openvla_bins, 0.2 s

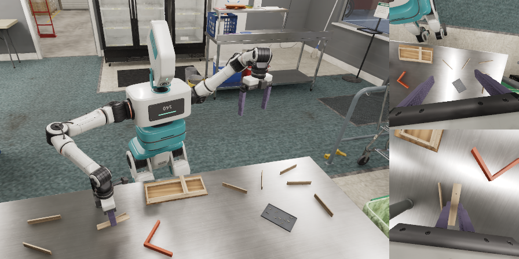R -356 397 1125, 0 84 55, 42 49 -76, 23. L 270 -94 1205, -3 83 55, 88 -25 42, 128. Base. Camera 1035, 3 -83 -55

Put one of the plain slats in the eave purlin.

153 112 148 129 102 108 0 128 128 128 128 128 128 255 128 128 128
